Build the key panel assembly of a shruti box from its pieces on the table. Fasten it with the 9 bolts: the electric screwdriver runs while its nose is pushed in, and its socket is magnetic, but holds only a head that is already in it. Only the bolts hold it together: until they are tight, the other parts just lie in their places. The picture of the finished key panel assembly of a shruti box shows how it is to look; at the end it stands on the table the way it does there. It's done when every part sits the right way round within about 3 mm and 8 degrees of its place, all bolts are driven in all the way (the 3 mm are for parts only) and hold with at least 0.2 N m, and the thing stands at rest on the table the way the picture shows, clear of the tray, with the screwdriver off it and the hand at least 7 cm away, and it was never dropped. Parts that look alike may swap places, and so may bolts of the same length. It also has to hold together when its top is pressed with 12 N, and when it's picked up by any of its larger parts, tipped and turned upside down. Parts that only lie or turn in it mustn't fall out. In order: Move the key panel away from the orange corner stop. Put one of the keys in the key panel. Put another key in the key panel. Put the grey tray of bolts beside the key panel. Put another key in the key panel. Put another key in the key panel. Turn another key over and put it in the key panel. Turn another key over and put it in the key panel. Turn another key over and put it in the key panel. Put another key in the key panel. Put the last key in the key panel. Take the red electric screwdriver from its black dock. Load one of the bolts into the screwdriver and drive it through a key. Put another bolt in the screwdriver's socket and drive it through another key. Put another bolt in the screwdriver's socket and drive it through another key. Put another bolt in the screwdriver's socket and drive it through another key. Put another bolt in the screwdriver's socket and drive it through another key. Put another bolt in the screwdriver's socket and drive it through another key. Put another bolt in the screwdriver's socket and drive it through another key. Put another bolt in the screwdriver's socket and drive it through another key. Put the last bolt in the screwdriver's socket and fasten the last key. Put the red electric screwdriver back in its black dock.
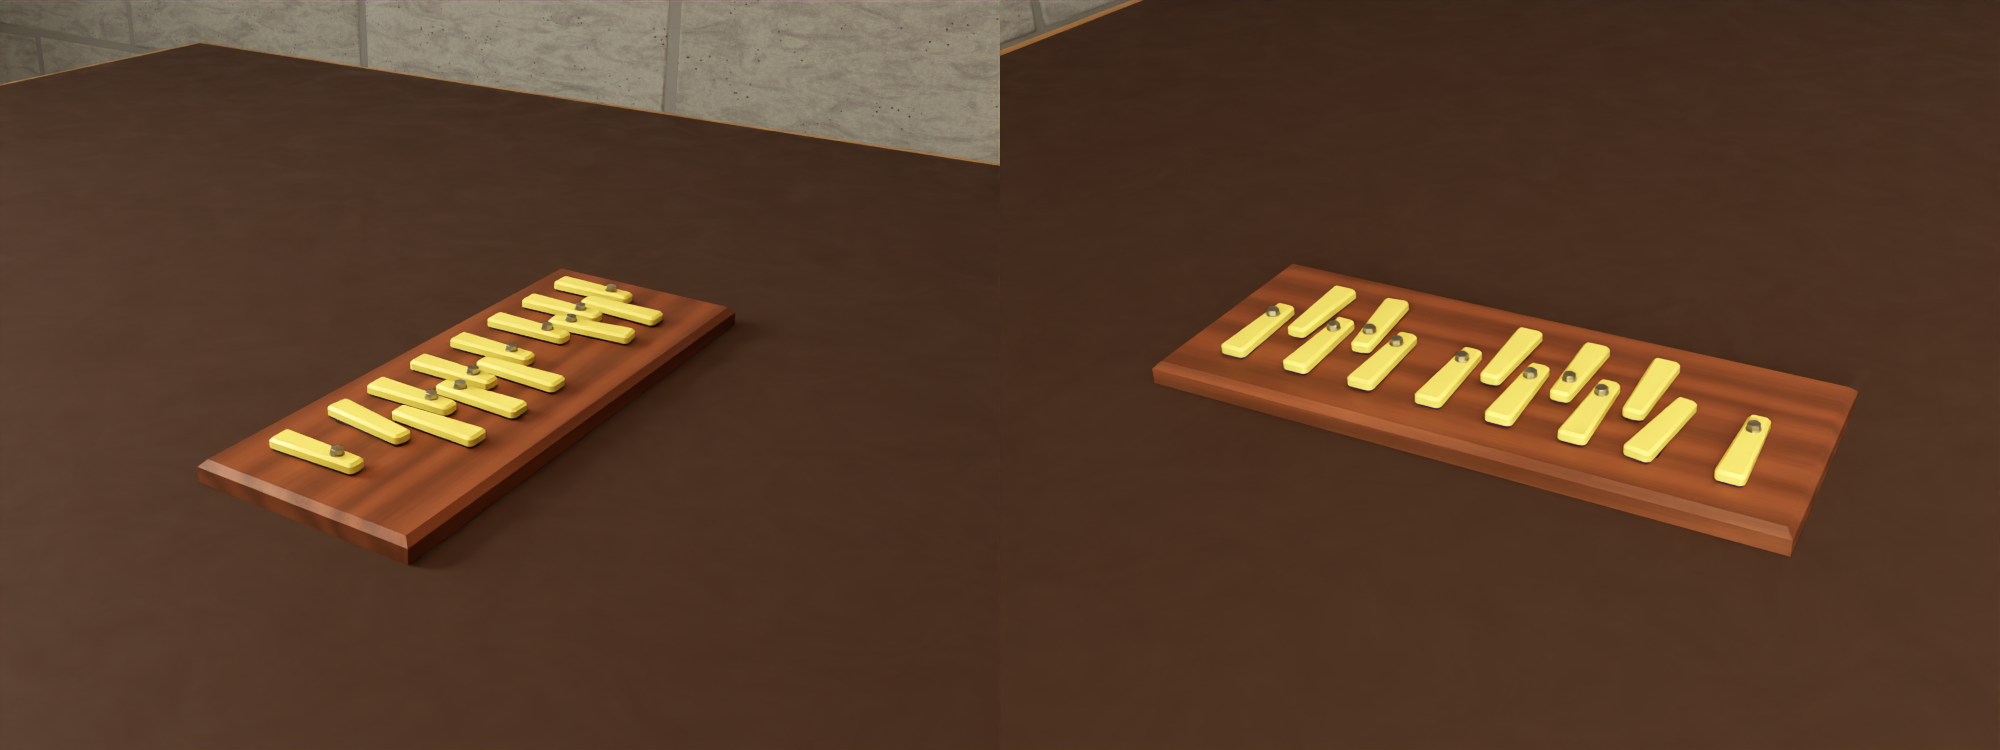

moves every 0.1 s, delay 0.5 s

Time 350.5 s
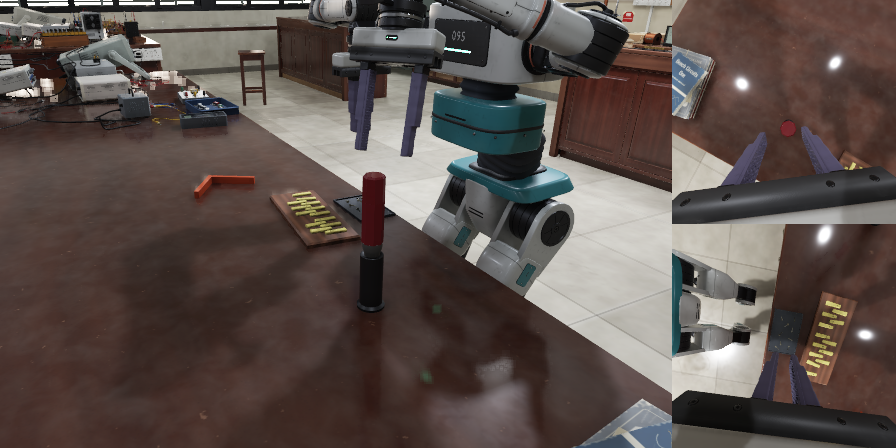C524 R515574555500600499412500452021e493509627 L519555441488597478412500548064e597517458

hold
hold
hold
hold
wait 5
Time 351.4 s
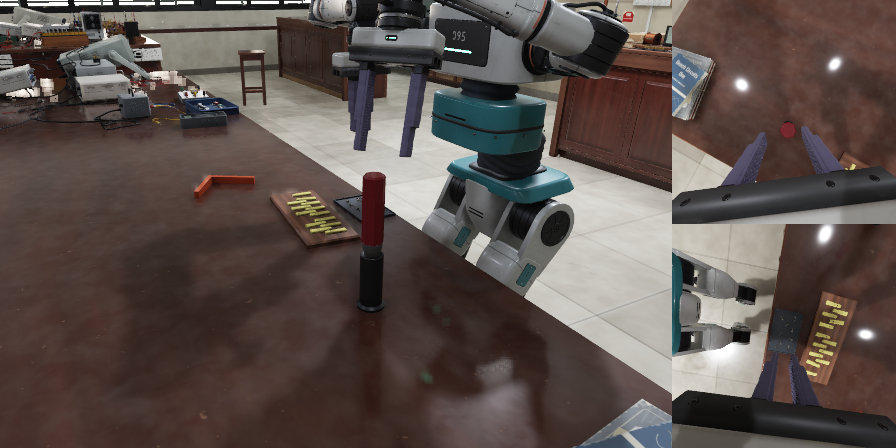C524 R515574555500600500412500452021e493509627 L519555441487597477412500548064e597517457

hold
L500501500
L499506501500498500500
L499512503500496500500
L499520505500493500500
L498527506500491500500
L497530503500493500500
L497530499500496500500
L497531496
L497532494500499500500
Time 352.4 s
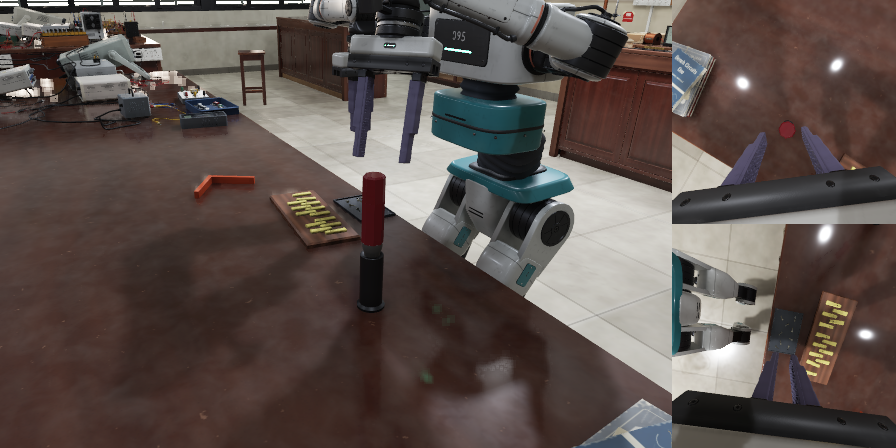C524 R515574555500600500412500452021e493509627 L519559442488597477410500544064e597518457

L497532492
L497531492
L497527493
L497521494
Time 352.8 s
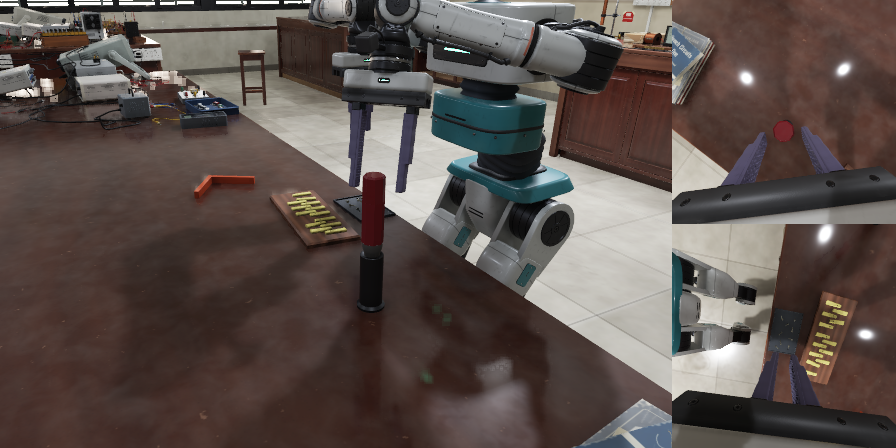C524 R515574555500600500412500452021e493509627 L518572442491597476407500536064e596523457

L498514496
L500510497
L500505498
hold
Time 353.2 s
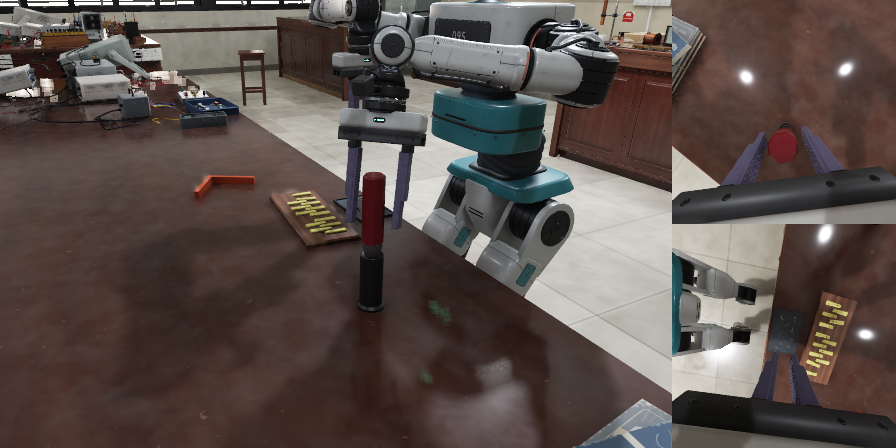C524 R515574555500600500412500452021e493509627 L516586439491597476406500535064e596529457

hold
L500500501500500500460
L500500501500500500460
L500500500500500500460
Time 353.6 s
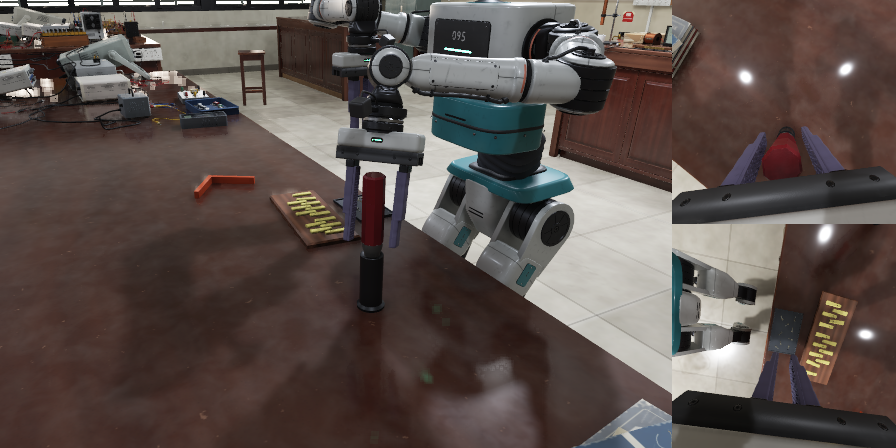C524 R515574555500600500412500452021e493509627 L516592437491597476406500535064e596531457

hold
L500500500500500500460
L500500500500500500464
hold
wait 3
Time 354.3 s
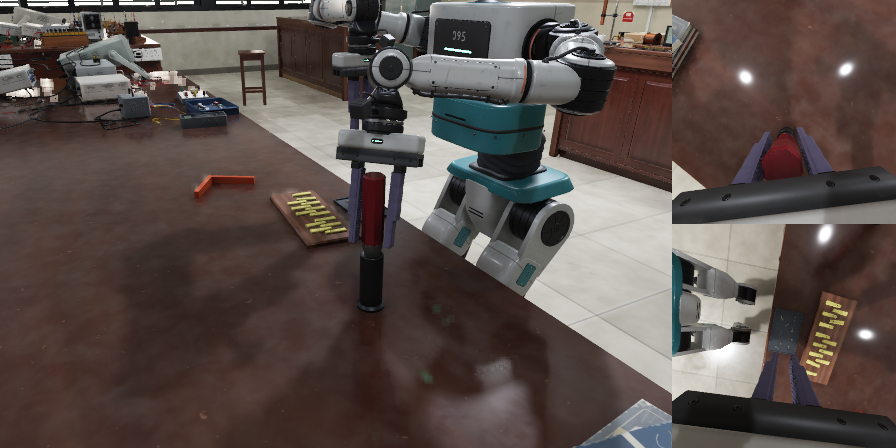C524 R515574555500600500412500452021e493509627 L516592437491597476406500535036e596532457

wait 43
R500500500500500500503
R500502500500498500500 L501496500
R500504500500494500500 L501491500
R501507499500487500500 L501480500
R502510499500480500494 L500469501
R502513499500474500500 L499463501
R502516498499471500493 L500463500
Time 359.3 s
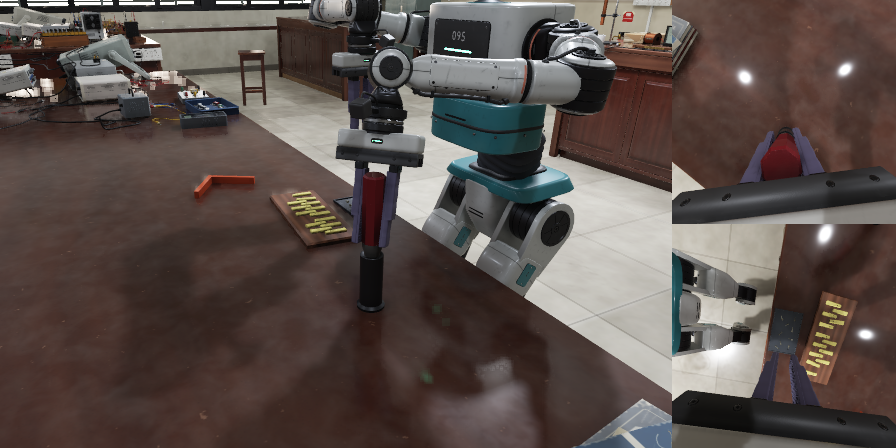C524 R515574555500600500412500452021e493509627 L515592438490597476406500535033e596532457

R503516498499469500500e499508497 L500464500
R504516498500469500500 L500464500
R504516498500469500500 L500464501
R503517498500469500500 L501466504
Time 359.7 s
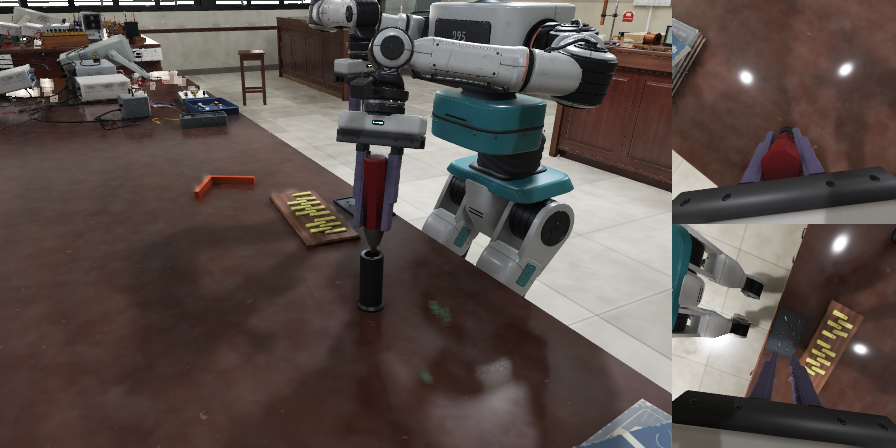C524 R516578555500600500426500433024e493512626 L516583438491597476406500535033e596529457

R502516498500468500500 L507475515
R503516499500468500497 L514488530
R502516499500469500507 L517497536500501501500
R502515498500469500500 L517501535501503502500
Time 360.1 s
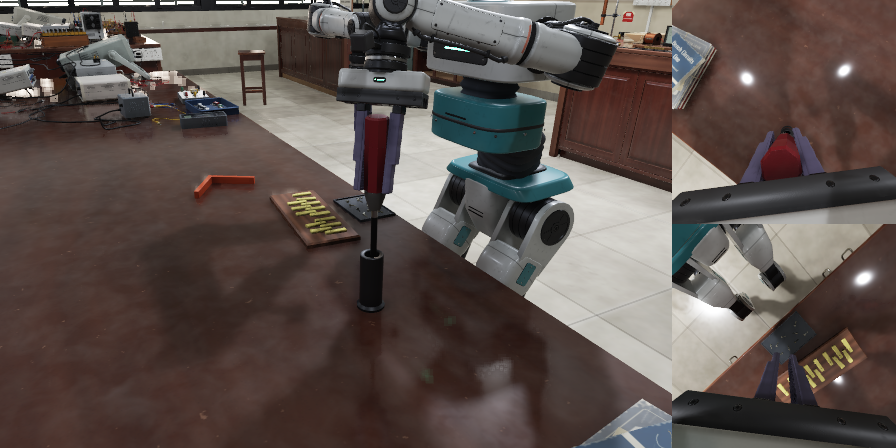C524 R517585554500600500464500407017e492516625 L516567437491597476406500535033e594522458

R502515498499469500500 L514503530503507504500
R503516498500469500500 L510504526505512507500
R502516498500469500500 L508504525507515509500
R502516497500469500497 L507504524507515510500
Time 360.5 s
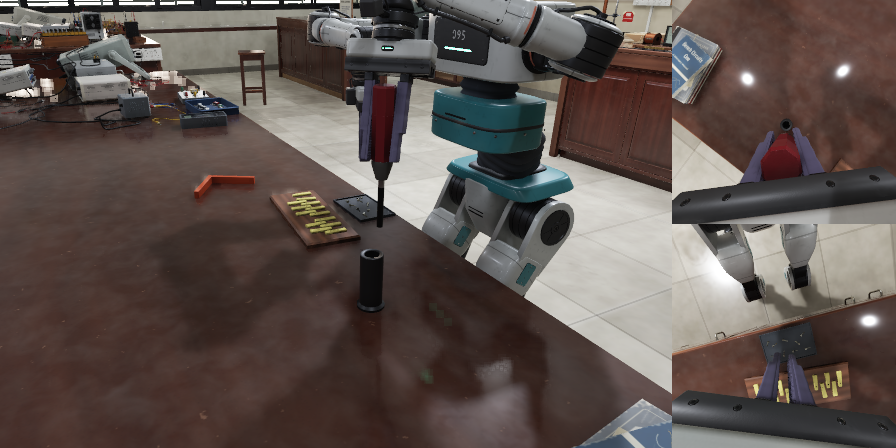C524 R518592553500600500511500401014e492521624 L520559446490596475407500536033e596519458

R502516498500469500500 L507504524507515509500
R503515498500469500496 L508505525508515509500
R502515498499468500500 L509505525508515508500
R502516498499468500500 L509504524508516508500
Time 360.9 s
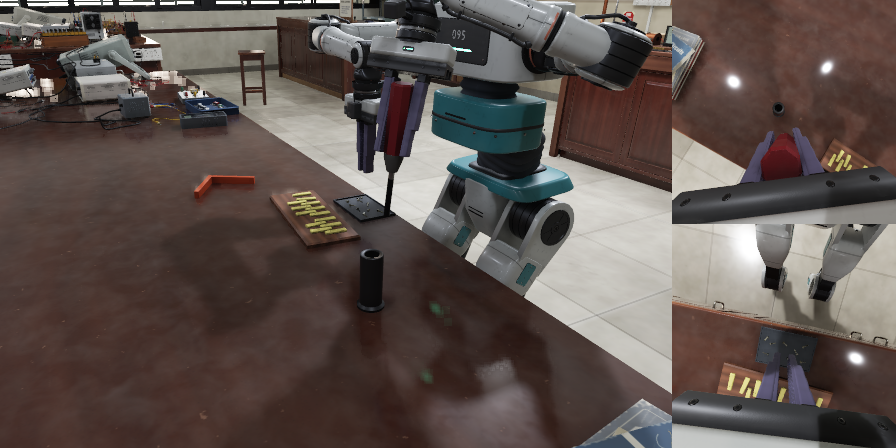C524 R519599552501600501555500417014e492525622 L525561459479596481413490548033e605521455

R502516499500471501500 L508503524509516508500
R503514499500474501500 L507503523509515507500
R502513499500482500500 L507502520508513505500
R500513500 L506501516506510504500
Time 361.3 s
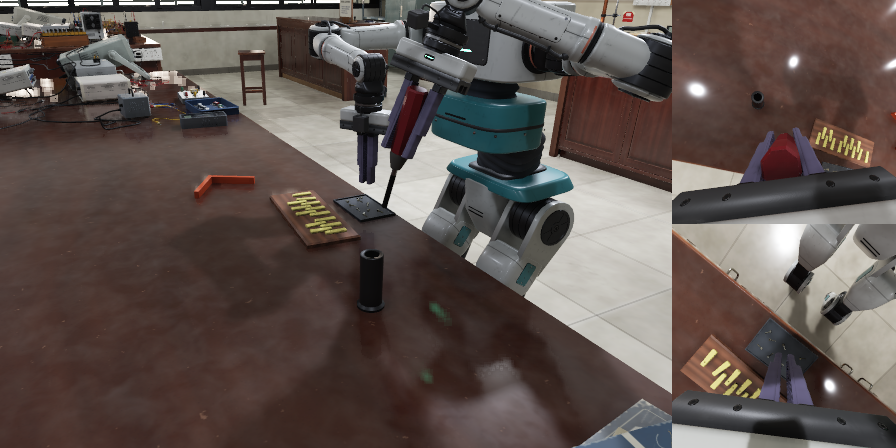C524 R519606551501600501587500451010e493529620 L528563469463593498428473564033e619525453

R500509501 L504500510504506502500
L502500504
hold
R500500500
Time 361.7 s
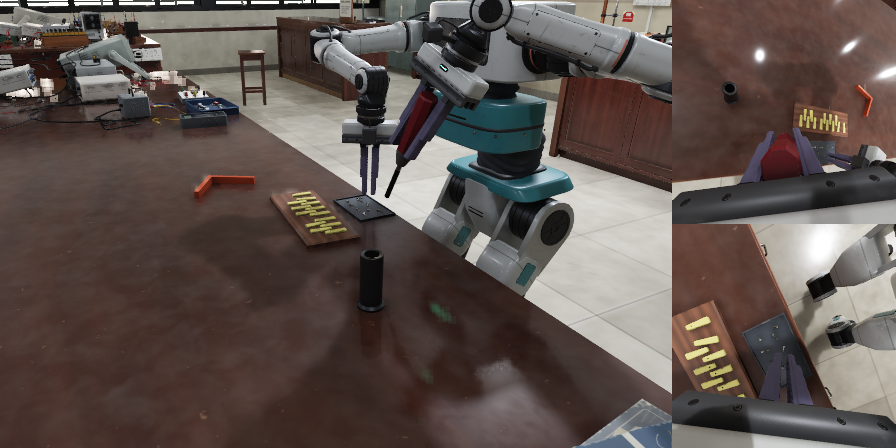C524 R521613550500600501600500491010e493532619 L531565479455587519448457574033e631527454

hold
hold
hold
hold
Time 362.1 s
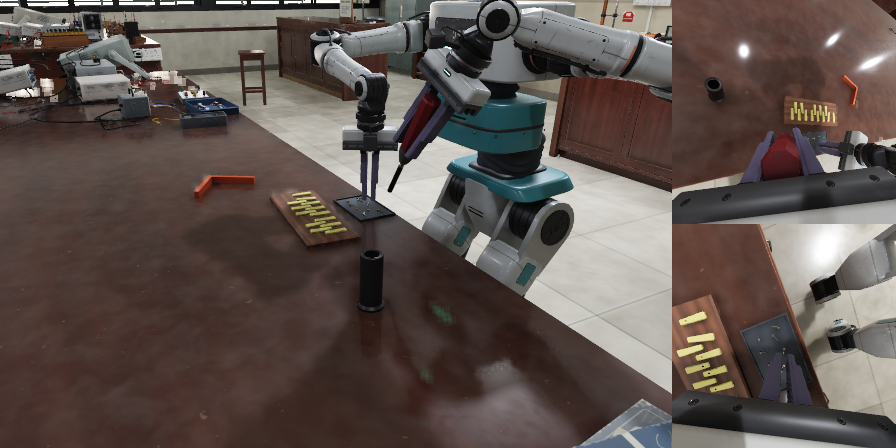C524 R521616550500600501600500494010e493534619 L533565483454585526455452575033e635528454

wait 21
R500503500500501500500
R499507501500503500500
R498509501500504500500
R498509500500503500500
R499509500500502500500
R499507500
R499504500
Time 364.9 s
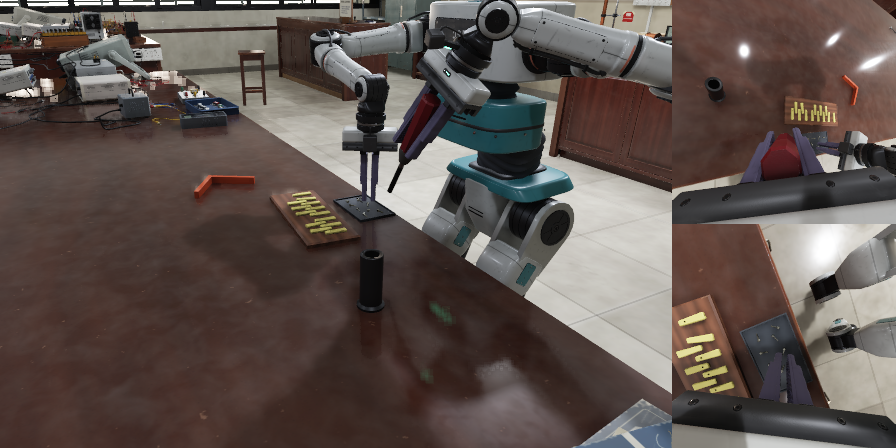C524 R520617550500600501600500492010e494534619 L533566483454585526455452575033e635528454

hold
R500501500499500500490
hold
R500501500500500500500
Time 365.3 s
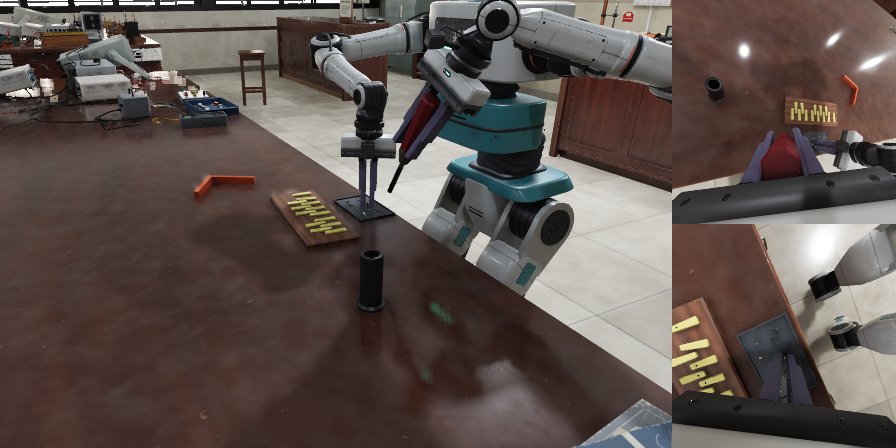C524 R520620550500600501599500488010e494536619 L533566483454585526455452575033e635528454

hold
hold
hold
hold
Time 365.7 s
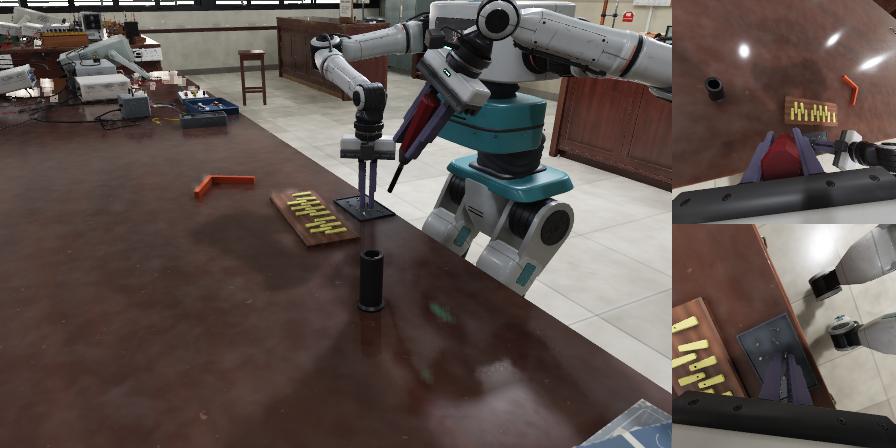C524 R520621550500600500599500488010e494537619 L533566483454585526455452575033e635528454

hold
hold
hold
hold
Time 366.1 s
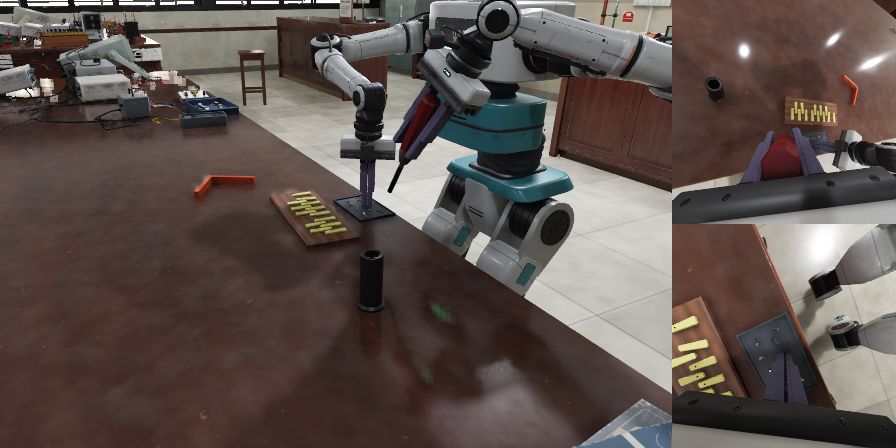C524 R520621550500600500599500488002e494537619 L533566483454585526455452575033e635528454

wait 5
R500499500
R501494500
R500488500500502500500
R498484500500508500500
R497485499500515500500
R498490500500523500500
R498494500500529500500e499496500
R498496500500532500500 Le501499500
R499496499500532500500
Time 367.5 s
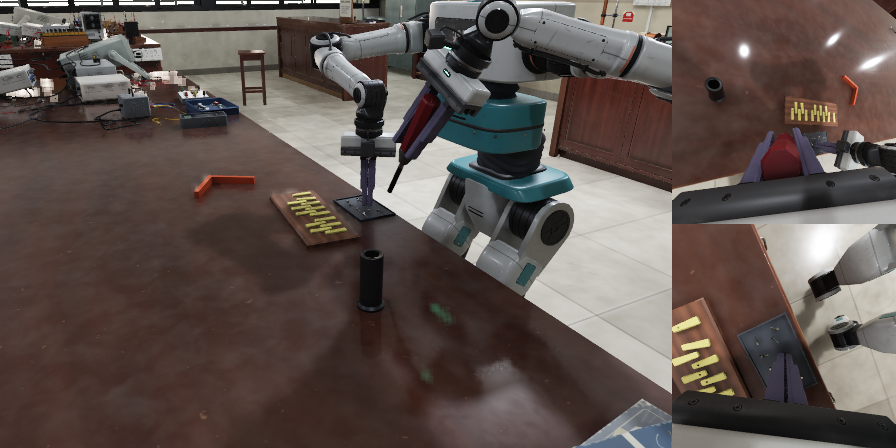C524 R520619550500600500599500487002e494535619 L533566483454585526455452575033e635528454

R498496499500532500500
R498497500500532500500
R497496500500532500500
R497497501500532500500
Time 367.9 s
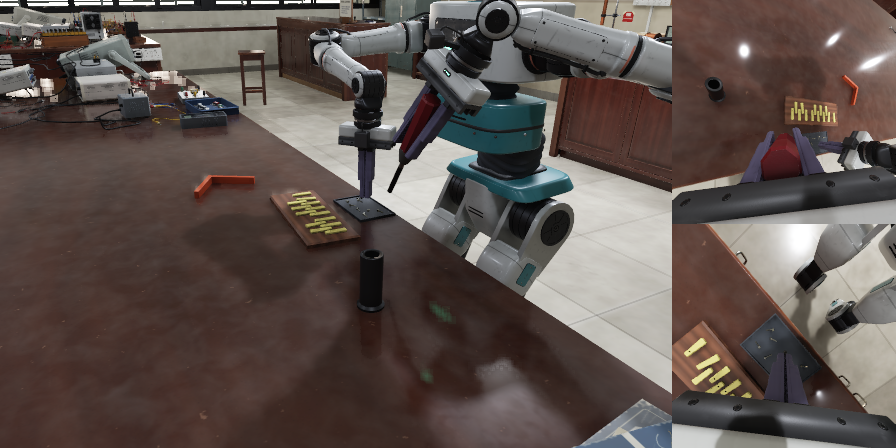C524 R518614550500600500590500456002e493533620 L533566483454585526455452575033e635529454

R497497501500532500500
R497497501500531498500 L500499502
R499497501500529494500 L499499506
R500498502500528488500 L498499513
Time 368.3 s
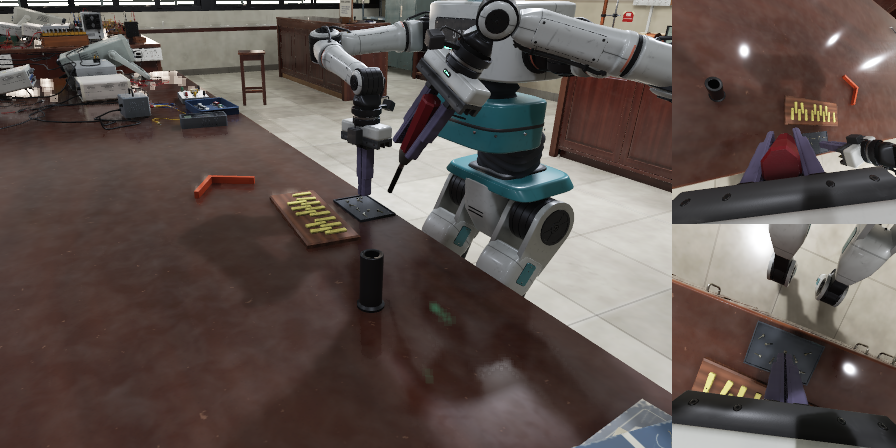C524 R518612550500600500559500419002e493532620 L533566483454585526455452575033e635527454

R501498501499526483500 L496499524
R501498500496524481500 L494500534
R501498500494524480500 L492500542
R500497500492524480500 L491499545e473499498
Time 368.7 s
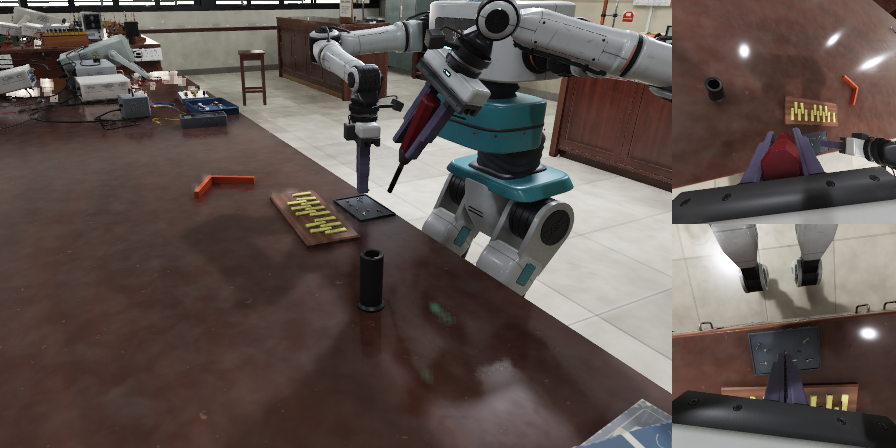C524 R516611550501600500515500401002e493533621 L533566483454585526455452575033e635527454

R499497499490524481500 L491499545
R499497498489524482500 L491500545
R498497498487523483500 L491501545e463500502
R496495498486523485500 L491500542
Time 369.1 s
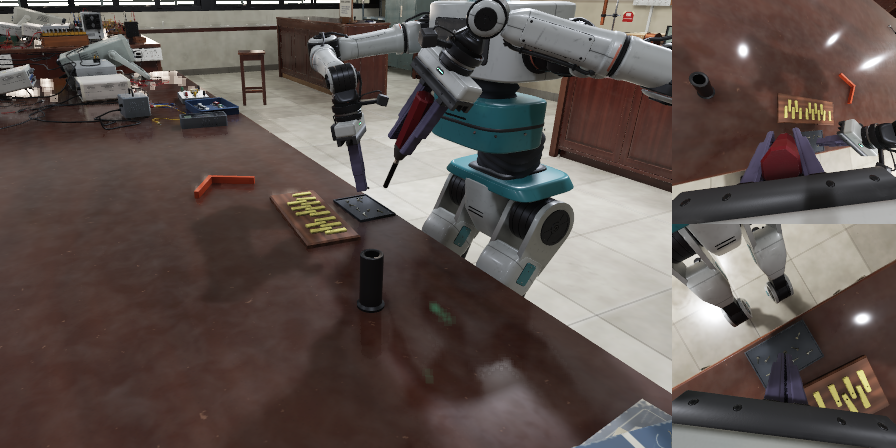C524 R517610551523597494475500403002e492537629 L531566493454585526455452575033e630528454

R496496498486522487500 L493501536
R496496498487519489500 L495504528
R497498499490513493500 L495509519
R498498500494508496500 L495511512
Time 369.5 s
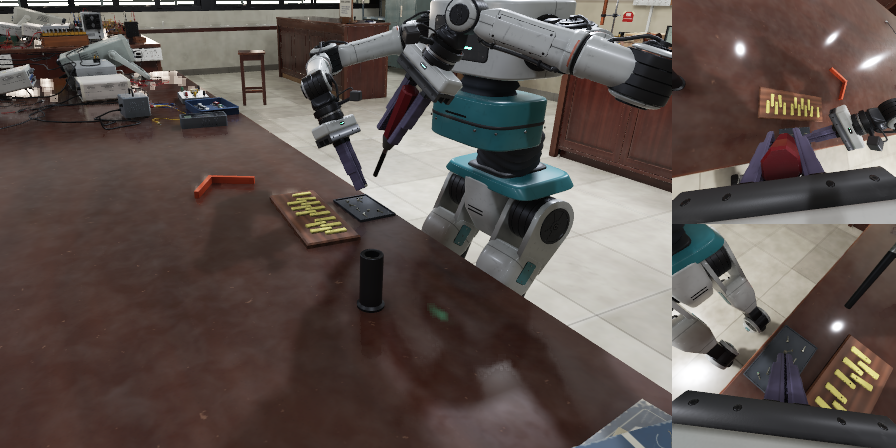C524 R517609550543585469441500419002e494545646 L527566512454585526454452575033e616529453

L497511507
L499508505
R500500500500500500500 L500504502
hold
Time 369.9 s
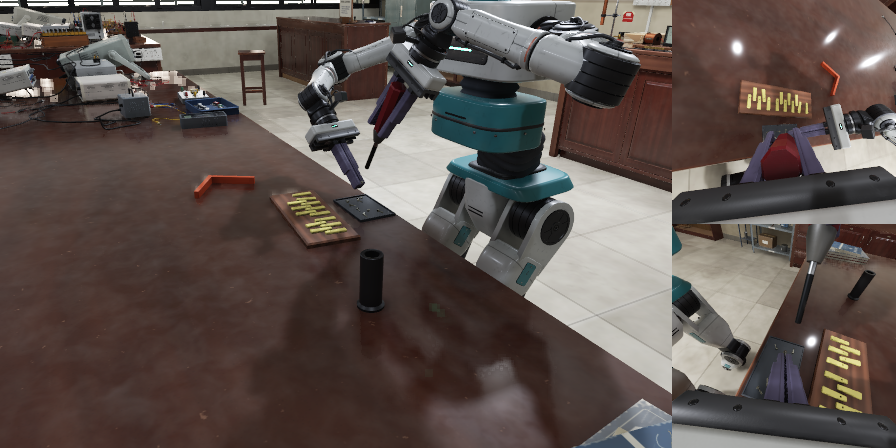C524 R515607549543566439419500442002e500552664 L523568528454585526454452575033e602529456

hold
hold
hold
hold
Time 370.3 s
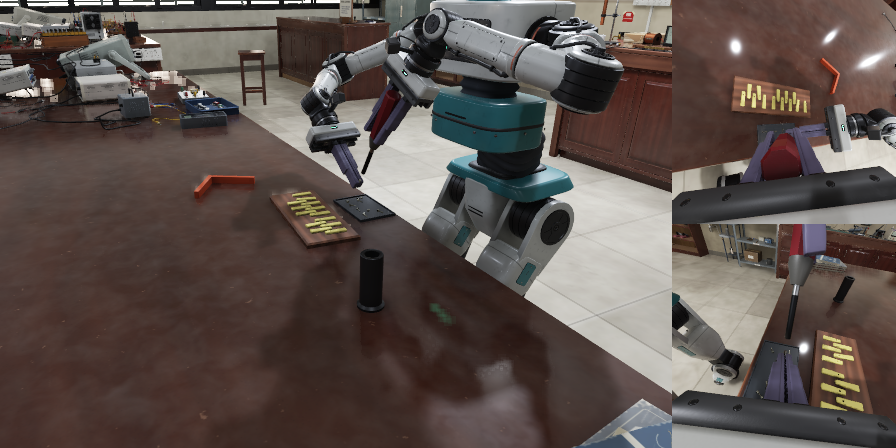C524 R515607549541561433415500448002e502554668 L521573532454585526455452575033e598531457

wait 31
L500501501
L498505503
L498507505
L498506504
L498504503
L499503502
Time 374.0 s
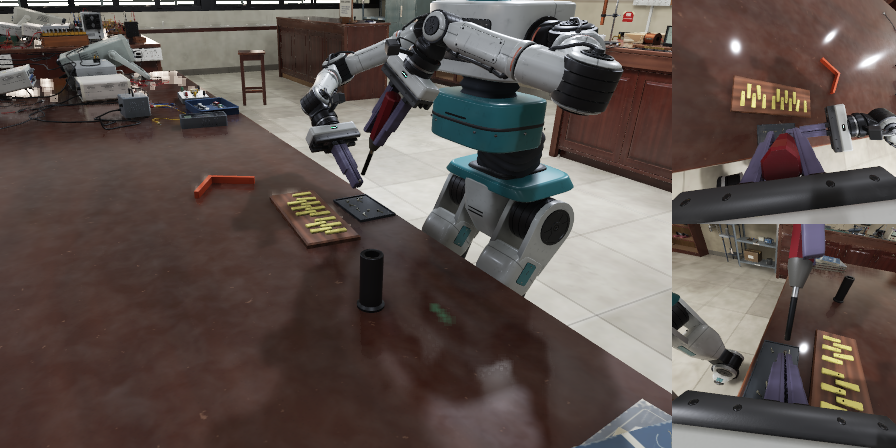C524 R514607549541561433415500448002e502554668 L521573532454585526455452575033e598531457

L500502501
L500501501
L500500501
L500500501
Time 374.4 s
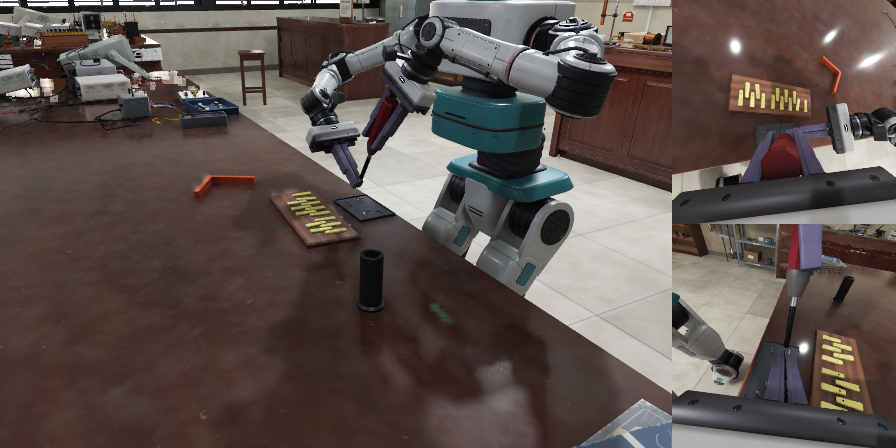C524 R514607549541561433415500448002e502554668 L520576534454585526455452575033e596533458

hold
L501500501
hold
hold
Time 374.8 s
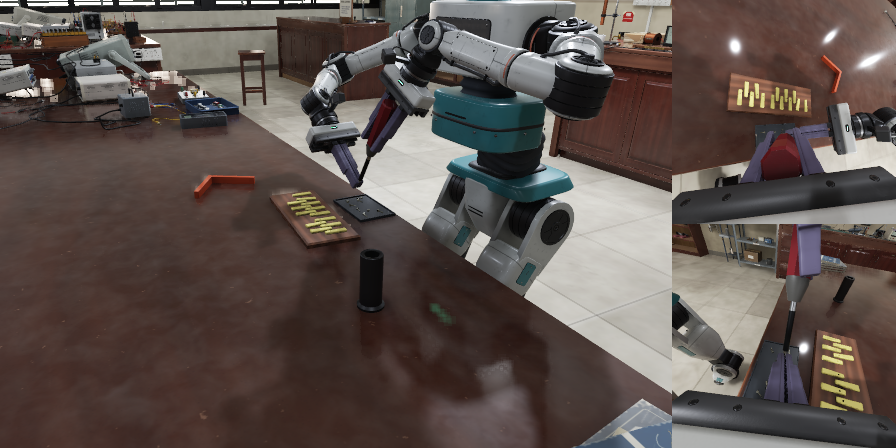C524 R514607549541561433415500448002e502554668 L520577534454585526455452575033e596533458

L500499500
hold
hold
hold
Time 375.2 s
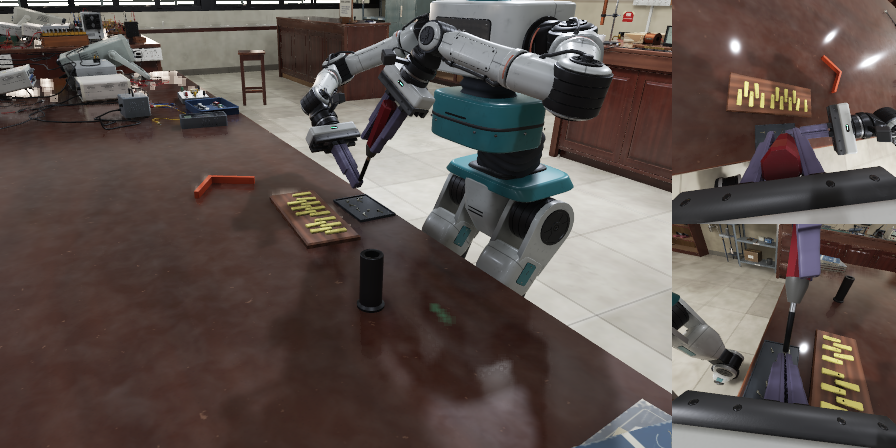C524 R515607549541561433415500448002e502554668 L520578535454585526455452575033e595534458

hold
hold
hold
hold
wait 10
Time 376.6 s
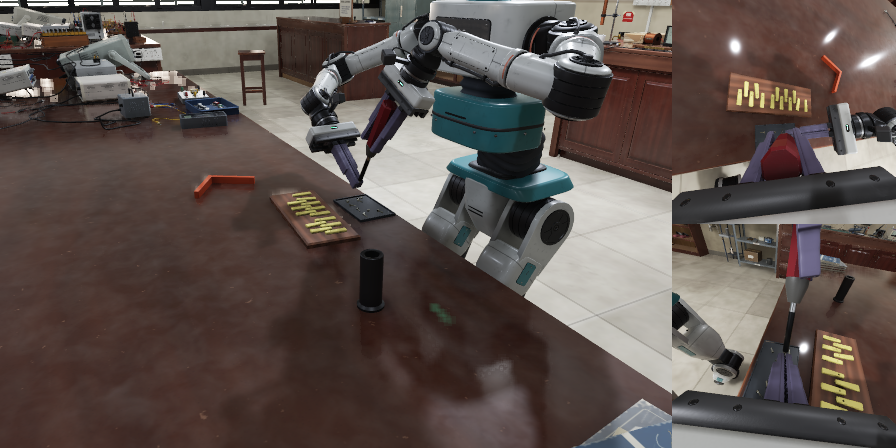C524 R514607549541562433415500448002e502553668 L520578535454585526455452575033e595534458

L500501501
L500502501
L499504502
L499505503
L499505503
R501496498 L499505502
L499504502
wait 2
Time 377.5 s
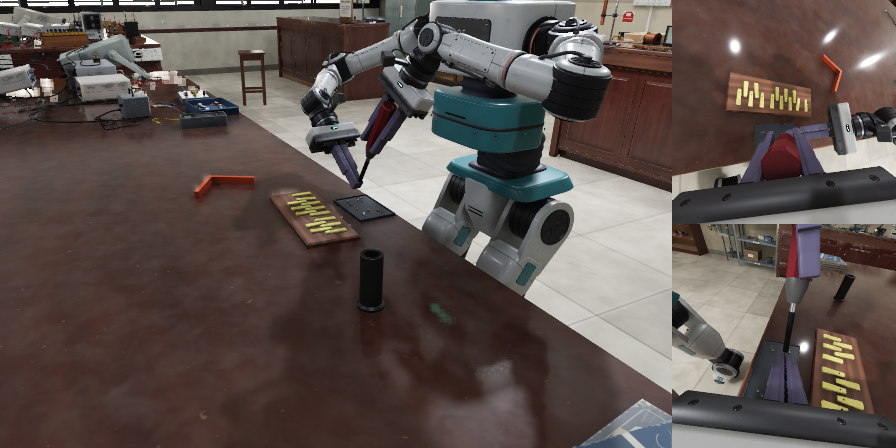C524 R514607550541562433415500448002e502553668 L520579535454585526455452575033e595534458

hold
L501501501
L501500500
L501498500
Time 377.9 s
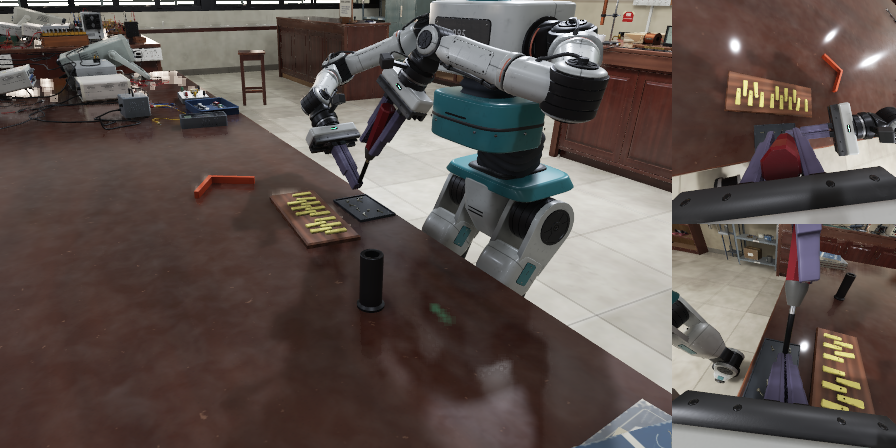C524 R514608550540563433414500448002e502553668 L519580536454585526455452575034e594535458

L500498499
L500498500
hold
hold
